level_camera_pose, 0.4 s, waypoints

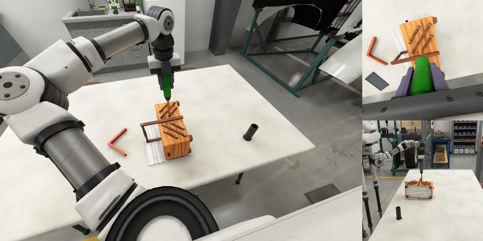R -60 336 480, 0 100 0, 97 0 25, 33. Base. Head -16 49. Camera 668, 0 76 65, 100 0 0
R485584370500600500597500525033 B500500500 E500500

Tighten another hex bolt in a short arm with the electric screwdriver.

R485584370500600500597500526023
